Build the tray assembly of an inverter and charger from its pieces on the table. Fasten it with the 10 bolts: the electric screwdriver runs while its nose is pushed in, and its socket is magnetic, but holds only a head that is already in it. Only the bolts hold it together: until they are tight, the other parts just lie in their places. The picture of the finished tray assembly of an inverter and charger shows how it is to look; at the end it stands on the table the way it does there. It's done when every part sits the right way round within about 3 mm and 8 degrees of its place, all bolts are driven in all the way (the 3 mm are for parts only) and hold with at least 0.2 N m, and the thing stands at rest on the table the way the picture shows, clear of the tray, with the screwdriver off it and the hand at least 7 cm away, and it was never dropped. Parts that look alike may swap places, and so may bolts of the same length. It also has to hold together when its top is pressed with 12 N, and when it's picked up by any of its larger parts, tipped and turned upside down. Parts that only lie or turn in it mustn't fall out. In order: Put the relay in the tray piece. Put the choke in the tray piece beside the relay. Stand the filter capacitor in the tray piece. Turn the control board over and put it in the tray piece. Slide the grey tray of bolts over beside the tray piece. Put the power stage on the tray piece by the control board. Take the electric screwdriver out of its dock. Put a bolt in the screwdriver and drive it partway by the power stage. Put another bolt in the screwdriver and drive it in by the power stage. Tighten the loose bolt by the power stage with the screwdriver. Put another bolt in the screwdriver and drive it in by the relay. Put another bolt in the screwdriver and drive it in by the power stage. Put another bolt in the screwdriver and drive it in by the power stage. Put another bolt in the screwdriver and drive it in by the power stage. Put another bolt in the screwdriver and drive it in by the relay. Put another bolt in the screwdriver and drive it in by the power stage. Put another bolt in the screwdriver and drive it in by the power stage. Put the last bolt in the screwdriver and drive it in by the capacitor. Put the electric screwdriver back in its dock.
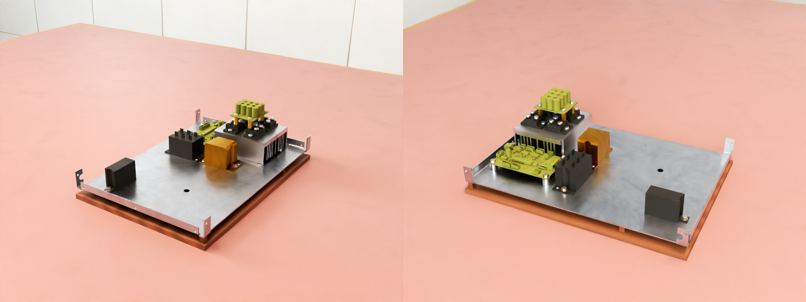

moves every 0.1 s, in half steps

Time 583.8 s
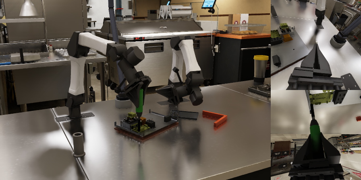C515 R505595552554572456563500578031 L526602620404522486485498599001

hold
hold
hold
hold
hold
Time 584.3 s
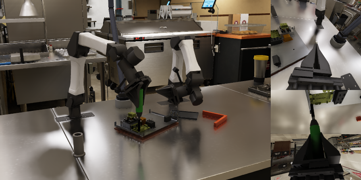C515 R505595552554572456563500578031 L526602620404522486485498599001

hold
hold
hold
hold
R514452487
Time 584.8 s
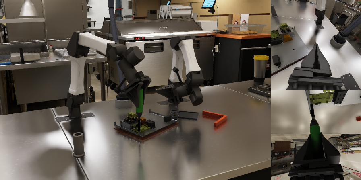C515 R505595552554572456563500578031 L526602620404522486485498599001

R517458484491500487500
R513474489494500492500
R502500501500500500500
R489526511508500510500
R478554519515500521500
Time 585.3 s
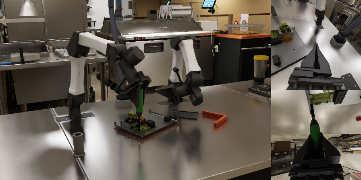C515 R505596553554572457562500578031 L526602620404522486485498599001

R468576527520500526500
R461588531523500531500
R456594534524500533500
hold
R454590531524500533500
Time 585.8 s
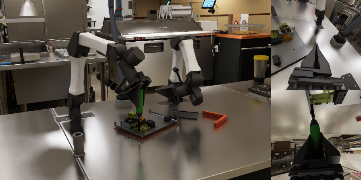C515 R505597553554573458562500578031 L526602620404522486485498599001

R454590531
hold
hold
hold
hold
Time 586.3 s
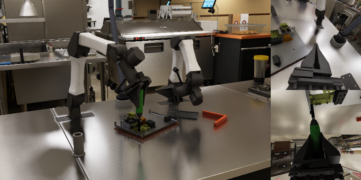C515 R505597553554573458562500578031 L526602620404522486485498599001

R463564523518500526500
R479516509507500512500
R494476498498500499500
R504452493492500490500
R508442492489500487500
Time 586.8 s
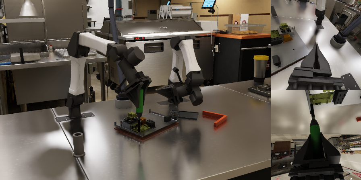C515 R505596552554572457563500578031 L526602620404522486485498599001

R510444492490500485500
hold
hold
R508446492
hold
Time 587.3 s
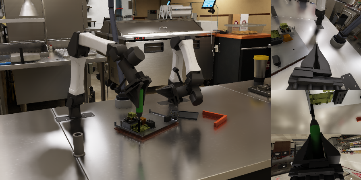C515 R505596552554572457563500578031 L526602620404522486485498599001

hold
hold
hold
hold
hold
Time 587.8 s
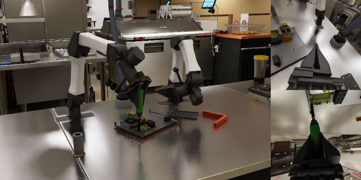C515 R505596552554572457563500578031 L526602620404522486485498599001

hold
hold
hold
hold
hold
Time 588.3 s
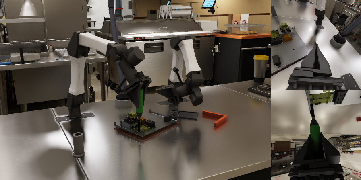C515 R505595552554572457563500578031 L526602620404522486485498599001

hold
hold
hold
hold
hold
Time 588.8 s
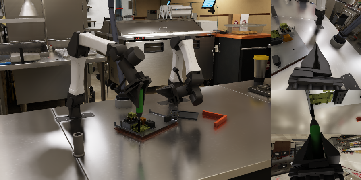C515 R505595552554572457563500578031 L526602620404522486485498599001

hold
hold
hold
hold
hold
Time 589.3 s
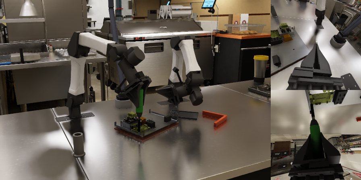C515 R505595552554572457563500578031 L526602620404522486485498599001

hold
R505456495492500490500
R495478503497500495500
R492480506
R503444497489500487500
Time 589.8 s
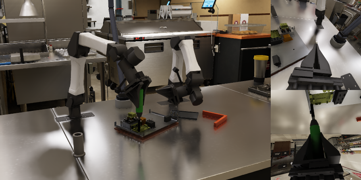C515 R505596552554572457563500578031 L526602620404522486485498599001

R511412489482500476500
R516392486477500469500
R516382488476500467500
R510390494477500469500
R504406501482500474500
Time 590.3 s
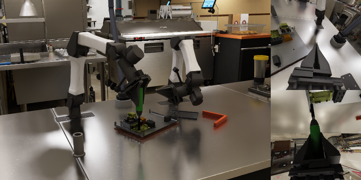C515 R505592553556570455563500578031 L526602620404522486485498599001

R505442505492498485500
R508468510499496496500
R518468519501494498500
R527446536500488494500
R545408564496480484500
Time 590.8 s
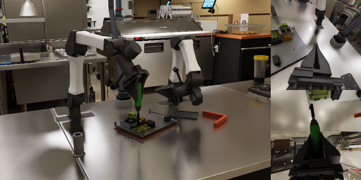C515 R505588555557569456561500579031 L526602620404522486485498599001

R560384591492472477500
R566378617492466475500
R565376636492460475500
R555376648495458474500
R542374650495458474500
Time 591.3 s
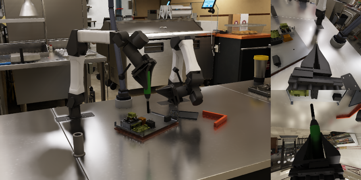C515 R517578574568566467544499590031 L526602620404522486485498599001

R529378653497458474500
R516380654497458474500
R507384655499458475500
R500384653499458475500
R495382648499460473500
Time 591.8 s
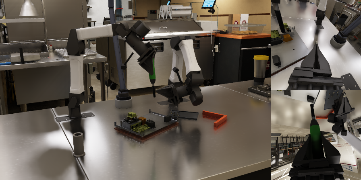C515 R523567602577562486520498598031 L526602620404522486485498599001

R494386637500462469500
R497402617500470469500
R500422593500478471500
R503440567
R505450543501494475500
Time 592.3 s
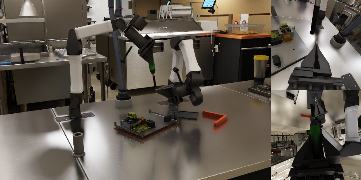C515 R523560624582557501499499600031 L526602620404522486485498599001

R507456521
R507456506502502478500
R509454498
R511448499
hold
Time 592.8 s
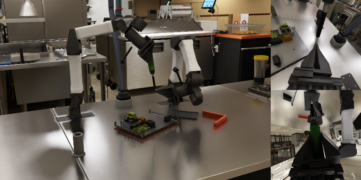C515 R523562627582558503497499600031 L526602620404522486485498599001

hold
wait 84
R511448499502504476500
R513450499
R514456502
R514460502
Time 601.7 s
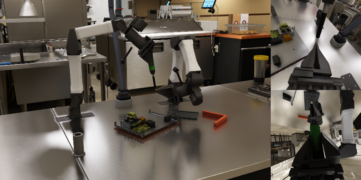C515 R523562627582558503497499600031 L526602620404522486485498599001

R512462503
R510460503
R507454504
R508448502
R510446503
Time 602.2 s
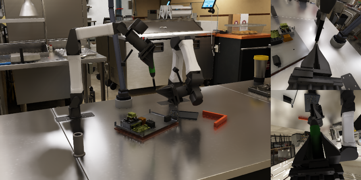C515 R523565627581558503497499600031 L526602620404523486485498599001

R514448502
hold
R516450500
R515454500
R515456500
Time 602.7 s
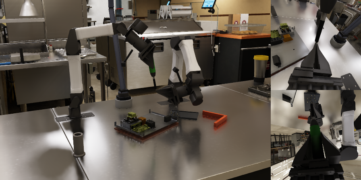C515 R524565627582557503497499600031 L526602620404523486485498599001

R515458500
R513458499 L501496496
R513460499
hold
R513462499
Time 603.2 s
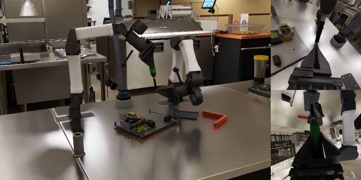C515 R524566627583556503498499600031 L526603620404523486485498599001

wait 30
R513460499503502482500
R508484500504502495500 L500486494495498503500
R499516502504500516500 L499470489492496506500
R505524504504500524500 L499466487492494506500
R517522505503500528500
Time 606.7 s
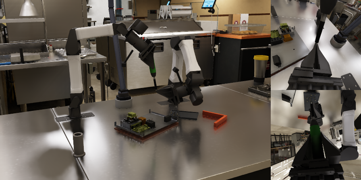C515 R525566627582558503498498600031 L526602620404523486485498599001

R524516504 L500466485
R526514505501500519500
R519524505500500516500 L500462484493492511500
R514540504498500516500 L502452478492490514500
R505558504497500520500 L503440474493486519500
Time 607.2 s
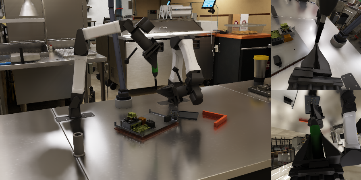C515 R528566628576565503497498600031 L526602620404523486485499599001

R503576503498500524500 L504430470492484523500
R503582503497500526500 L505426468493482525500
R504578501
R508552502498500516500 L505446474497486520500
R514518502499500504500 L502476484503490513500
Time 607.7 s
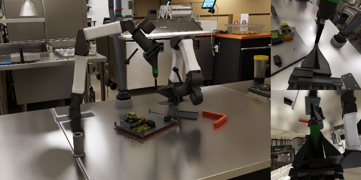C515 R528568628575566503497498600031 L525602620404523486485499599001

R516494502499500496500 L500490492506494510500
R518478501498502491500 L499496496506496508500
R520476501499502489500 L499496498
R520476501
hold
hold
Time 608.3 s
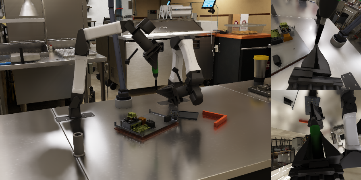C515 R528567628575566503498498600031 L526603621404524486486498599000

hold
hold
R520476503501500490500
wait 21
L498494499506496508514
L498494499506496508510
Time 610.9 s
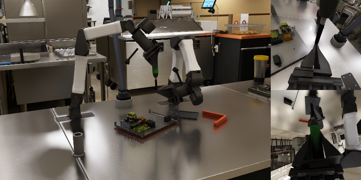C515 R528567628575566503498499600031 L526603620404523486485498599012

hold
R518476503 L498496499
L498496499504498507497
R512470503 L501502502500502500500
R501464502 L504510507495506495506
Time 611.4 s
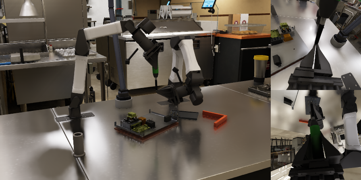C515 R528567628575566503498499600031 L526603620404524486485499599004

R492448492502504486500 L506520516485514488500
R485430479503508482500 L507528527474522482500
R482424474503510480500 L507530527474522482500
hold
L505520520
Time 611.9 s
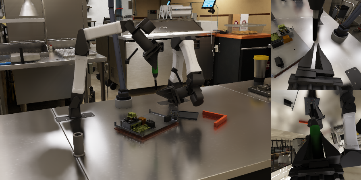C515 R528567627575566502499497600031 L526606623405528489492512599010

hold
hold
hold
hold
hold
hold
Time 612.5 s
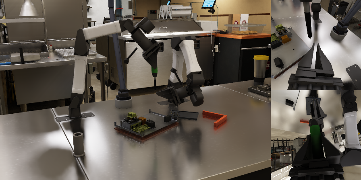C515 R527566626575566502500497600031 L526607624405529491495515599010

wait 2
R497436472499508479500 L501510513482514489500
R508444442498518477500 L496520530449534474500
R509456405498528477500 L496532546417554461500
R508468372498536479500 L499540558391574452503
R503480354497542481500 L507548560375588447500
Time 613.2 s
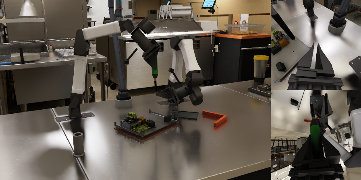C515 R527567617575566495508497600031 L525609629407537498512535593013

R494490345496544482500 L520560555372598446496
R486492347495544482500 L535570545373606449500
R480490352495544482500 L549576532377612450500
R474486358493542479500 L564576515380618453500
R470482365493540479500 L575574498383622456500
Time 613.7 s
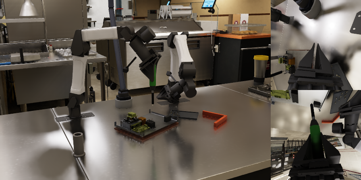C515 R522576589568570477534499594031 L527618638423563513563570533008

R473482385492532477500 L582564479387626457500
R480484412492520477500 L587554462391630458500
R487486441491510479500 L587540445395636459500
R495488465 L588526427401638459500
R499482481491498479500 L584512411408640458500
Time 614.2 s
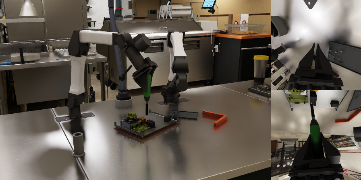C515 R515585573562571467547499588031 L538627636450585516568551447008

R503476490491496479500 L577498399413642456500
R506468491 L567488390421644456500
R511458491 L554478384427642455500
R513454489 L542482385439632457500
R515452492489496478500 L527494391453618460500
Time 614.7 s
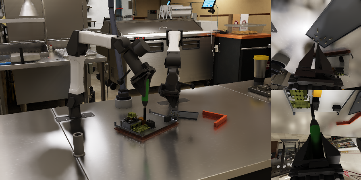C515 R513589573562572468547499588031 L547628623479597508511510401008

L519510414467596468500
L517526445482572474500
L519538468493548481500
R512450495 L522544487500528485500
L523542500
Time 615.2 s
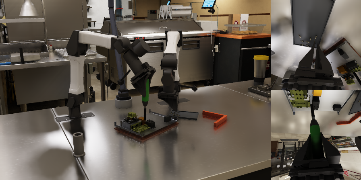C515 R513589573562571467547499588031 L549630615493600502472500404008

L518532501
L513522497500506494500
hold
hold
hold
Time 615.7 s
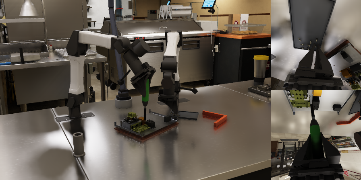C515 R513589573562571467547499588031 L550633615494600503470501405008

hold
hold
hold
hold
hold
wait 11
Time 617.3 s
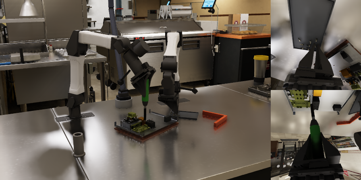C515 R513589573562571467547499588031 L550633615494600502470501405008

hold
hold
hold
hold
hold
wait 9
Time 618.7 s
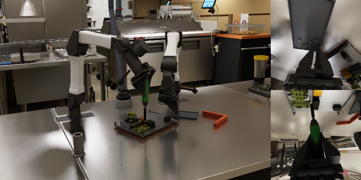C515 R513589573562571467547499588031 L550633615494600502470501405008

hold
hold
hold
hold
hold
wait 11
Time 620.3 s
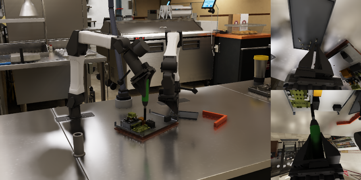C515 R513589573562571467547499588031 L550633615494600502470501405008

hold
hold
hold
hold
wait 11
L509512498501502496503
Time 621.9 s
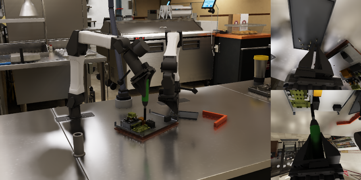C515 R513589573562571467547499588031 L551633615494600503470501405008

R512452493 L511516497501502496503
R512454493 L512520495499502496500
R510458494 L514524495499502496496
R510462494 L515528500
R508464494 L514526502502502494500
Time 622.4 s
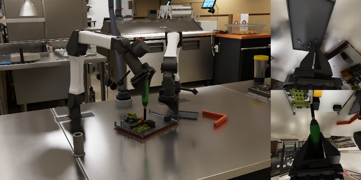C515 R513590573562571467547499588031 L551634615494600502470500405004

R508462494 L513524499
R508460492 L511520497
R508458492 L508518494
R510456492 L508516494
R512454493 L508514494501502496500
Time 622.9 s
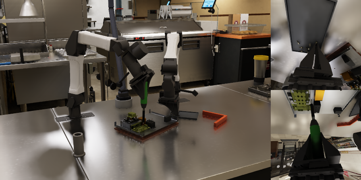C515 R511592573562572467547499588031 L551636615495600503470501405004

L508514494
R514452493 L506512493
hold
hold
hold
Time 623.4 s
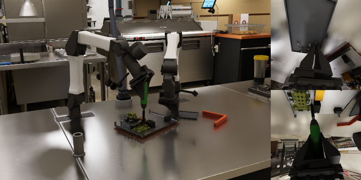C515 R511592573562571467547499588031 L551636615495600503470501405004

hold
hold
hold
hold
hold
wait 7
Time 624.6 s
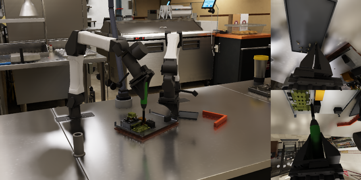C515 R511592573562571467547499588031 L551636615495600503470501405004

hold
hold
hold
hold
hold
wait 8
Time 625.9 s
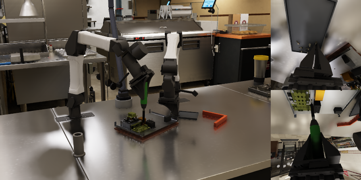C515 R511592573562571467547499588031 L551636615495600503470501405004

hold
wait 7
L506512493501502496495
hold
R514454495
L506512493
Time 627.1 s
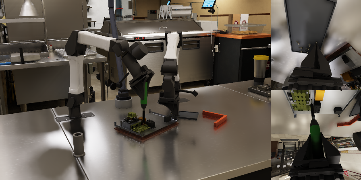C515 R511592573562571467547499588031 L551636615495600503470501405001

R511456497
R511456499
R511456499
R513456497
R518454496
